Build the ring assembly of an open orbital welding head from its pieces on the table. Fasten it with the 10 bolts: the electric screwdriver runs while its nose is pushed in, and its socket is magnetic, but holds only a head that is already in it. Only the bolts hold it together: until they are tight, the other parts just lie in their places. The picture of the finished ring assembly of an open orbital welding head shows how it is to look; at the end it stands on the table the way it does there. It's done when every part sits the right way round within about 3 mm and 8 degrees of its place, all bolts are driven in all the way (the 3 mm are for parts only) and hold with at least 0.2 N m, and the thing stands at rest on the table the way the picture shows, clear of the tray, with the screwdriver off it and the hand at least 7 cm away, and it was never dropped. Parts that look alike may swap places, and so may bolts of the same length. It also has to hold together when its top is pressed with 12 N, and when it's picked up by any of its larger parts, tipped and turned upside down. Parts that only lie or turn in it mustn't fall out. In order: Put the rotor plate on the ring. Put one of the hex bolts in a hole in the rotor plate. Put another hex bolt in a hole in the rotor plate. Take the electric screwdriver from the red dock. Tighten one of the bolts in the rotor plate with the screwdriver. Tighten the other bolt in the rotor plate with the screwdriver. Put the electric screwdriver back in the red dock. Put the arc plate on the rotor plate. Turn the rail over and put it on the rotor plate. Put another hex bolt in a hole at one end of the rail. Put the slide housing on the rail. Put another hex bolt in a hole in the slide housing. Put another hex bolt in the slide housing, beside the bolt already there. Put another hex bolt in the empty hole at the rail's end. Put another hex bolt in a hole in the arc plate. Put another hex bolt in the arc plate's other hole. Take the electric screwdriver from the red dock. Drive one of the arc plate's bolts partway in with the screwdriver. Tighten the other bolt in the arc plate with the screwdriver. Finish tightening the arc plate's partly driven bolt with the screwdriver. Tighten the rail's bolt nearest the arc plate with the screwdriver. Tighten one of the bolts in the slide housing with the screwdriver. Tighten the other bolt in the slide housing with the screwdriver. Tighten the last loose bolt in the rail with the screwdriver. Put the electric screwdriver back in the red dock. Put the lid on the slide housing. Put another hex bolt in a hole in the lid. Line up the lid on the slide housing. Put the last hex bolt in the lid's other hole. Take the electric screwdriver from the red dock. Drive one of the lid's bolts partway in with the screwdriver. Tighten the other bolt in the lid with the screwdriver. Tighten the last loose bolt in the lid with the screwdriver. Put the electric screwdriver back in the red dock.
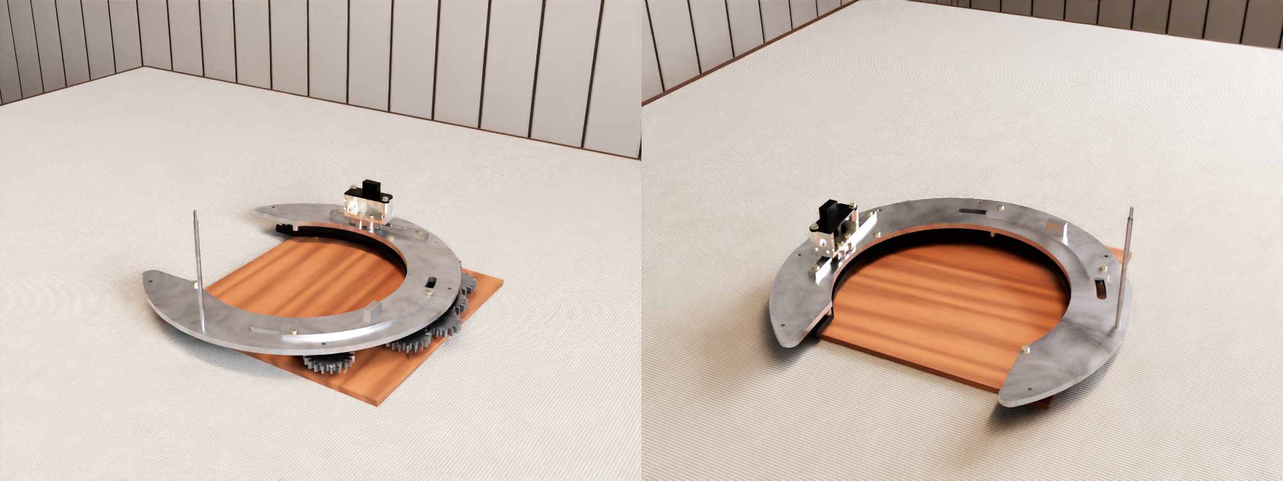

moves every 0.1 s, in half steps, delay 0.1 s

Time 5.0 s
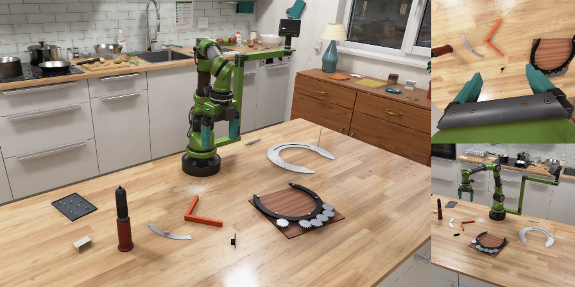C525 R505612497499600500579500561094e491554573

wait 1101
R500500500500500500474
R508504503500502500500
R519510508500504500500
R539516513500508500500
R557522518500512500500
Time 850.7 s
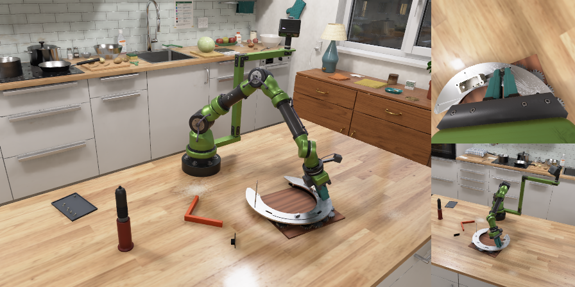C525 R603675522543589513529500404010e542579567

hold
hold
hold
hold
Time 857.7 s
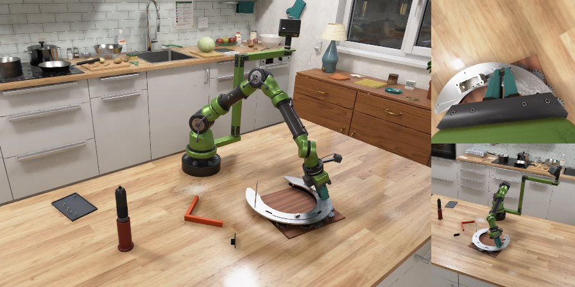C525 R603675522543589513529500404010e542579567

R494484500
R494476498498494504500
R498474498495482512500
R500480498492470519505
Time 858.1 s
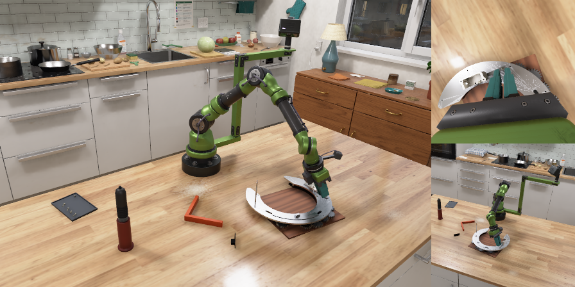C525 R602671521540590513533499405010e541577567

R502494498488462525500
R504502496484460527500
R504504498482460527500
R504502498482462523497
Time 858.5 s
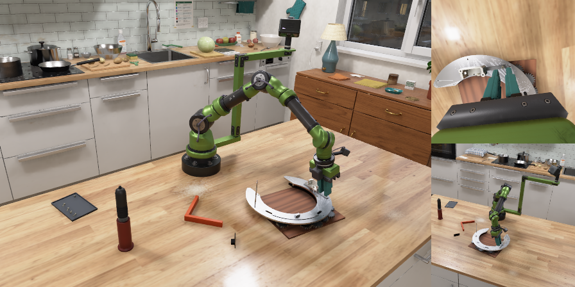C525 R602669521518597513558500419015e545582568

R504502498484466519500
R502502498485472515500
R502504500487478511500
R502508500491484507500
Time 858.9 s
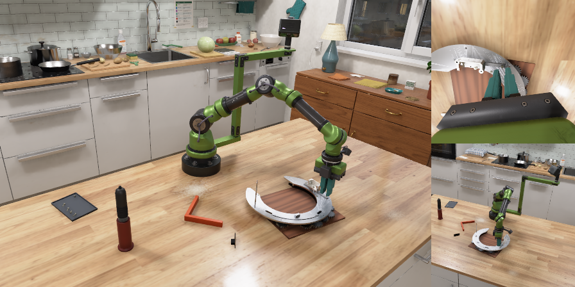C525 R603670520503600503576500435012e549586570

R502512500496492504500
R502510500
R500504500498500500500
R500502500
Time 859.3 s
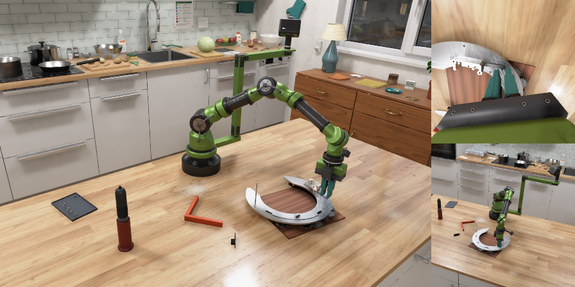C525 R604672520500600500580500440012e551588571

hold
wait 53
R500502500
R498506500
R498508500
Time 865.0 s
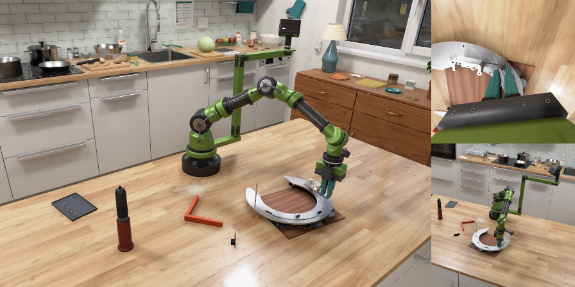C525 R604672520500600500580500439012e551588571

R500508500
R500508500
R500506502
hold
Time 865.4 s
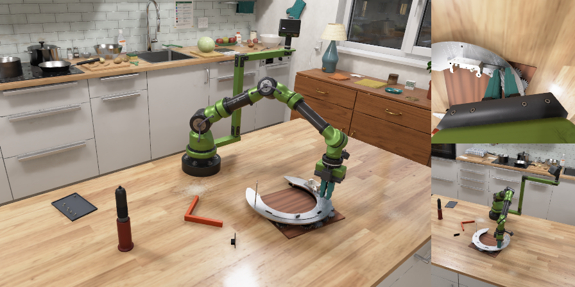C525 R603674520500600500580500439012e551588571

hold
R500500500500500500488
hold
hold
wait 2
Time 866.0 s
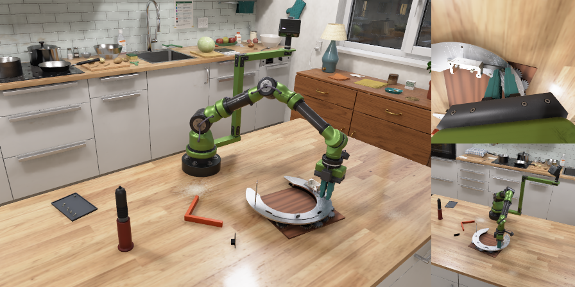C525 R603674521500600500580500439008e551588571

hold
hold
R500498500
R500496498
R500496498
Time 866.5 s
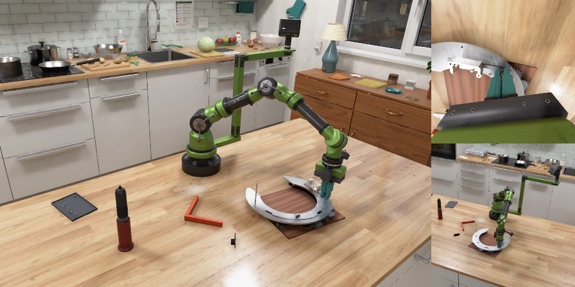C525 R603674521500600500580500439006e551588571

hold
hold
hold
hold
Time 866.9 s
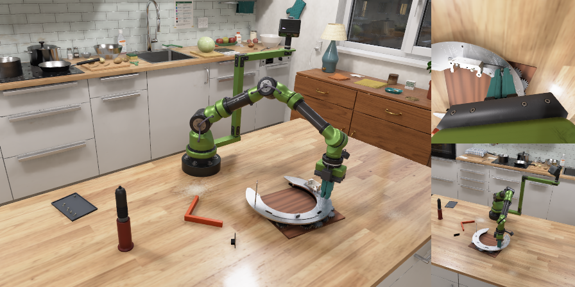C525 R603673520500600500580500439006e551588571

hold
hold
hold
hold
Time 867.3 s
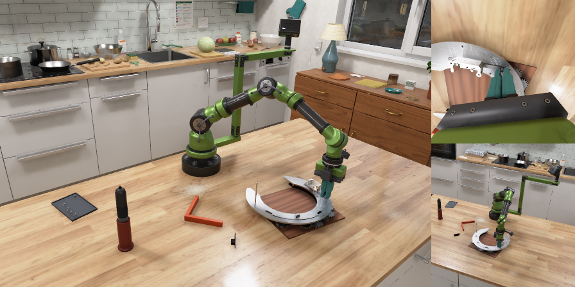C525 R603673520500600500580500439006e551588571

hold
hold
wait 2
R500494500
R498484500
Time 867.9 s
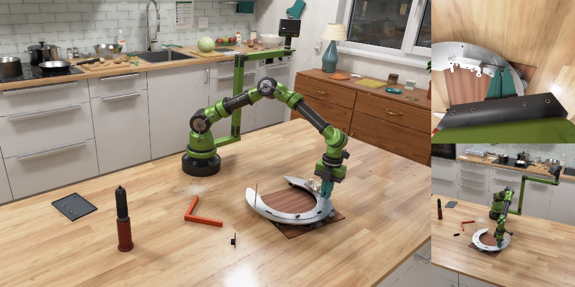C525 R603673520500600500580500439006e551588571

R496472504500496500500
R489460513498492500500
R480458527496486500500
R469468542494476498500
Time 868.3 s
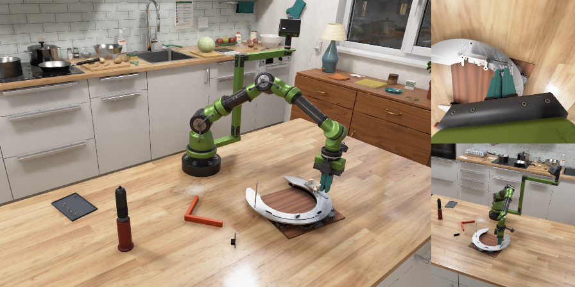C525 R602666522500600498582499443006e549584573

R462480549494472498500
R464484549496476498500
R473494536496482500500
R484514521498490500500
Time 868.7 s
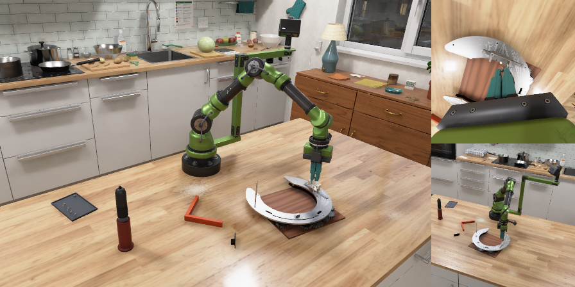C525 R594662533503600495591495460006e539572581

R493526508500496500500
R498522502
R498512500
hold
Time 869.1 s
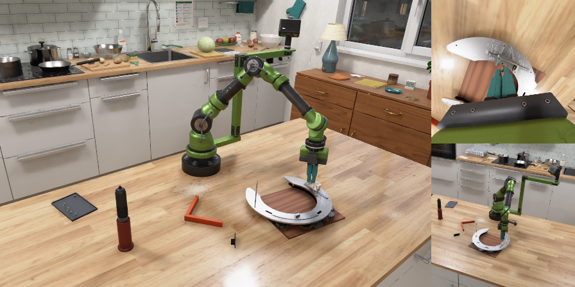C525 R593666534503600494593495463006e539572582

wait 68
R502502500
R504502500
R504502502
R502504502
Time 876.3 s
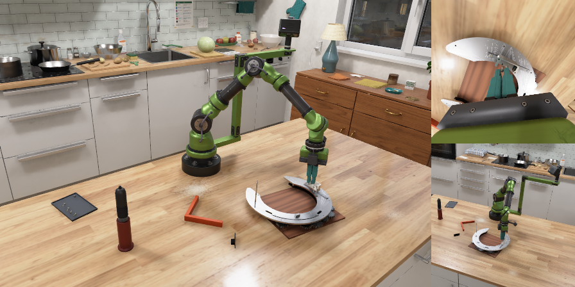C525 R593666534503600494593495462006e539572582

R502506500
R500508500
R500508500
R500508500
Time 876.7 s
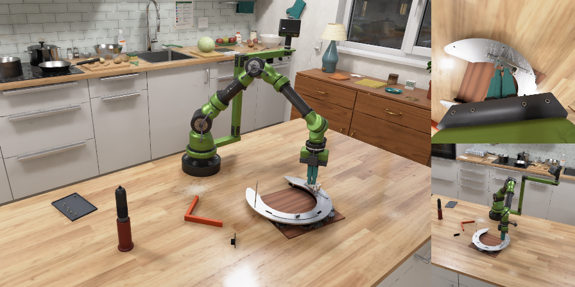C525 R593668534503600494593495463006e540572582

R500506500
R500504500
hold
R500502498
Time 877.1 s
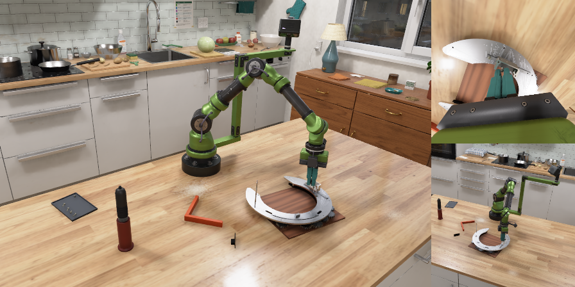C525 R593669534503600494593495462006e540573582

hold
R500500500
hold
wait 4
R500504502
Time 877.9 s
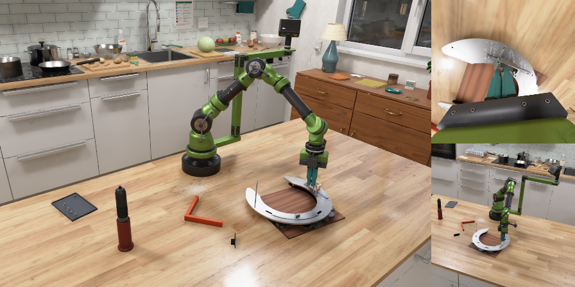C525 R593669534503600494593495462006e540573582

hold
R500504500
hold
R502502502
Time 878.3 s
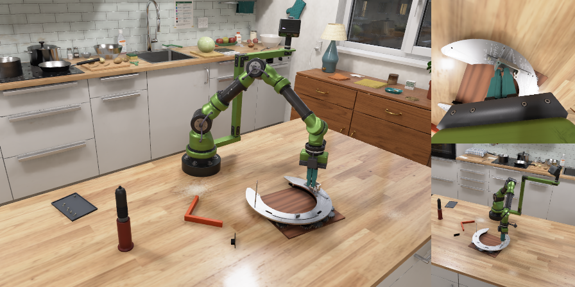C525 R593670534503600494593495462006e540573582

hold
R498500502
R496500500
R498502498
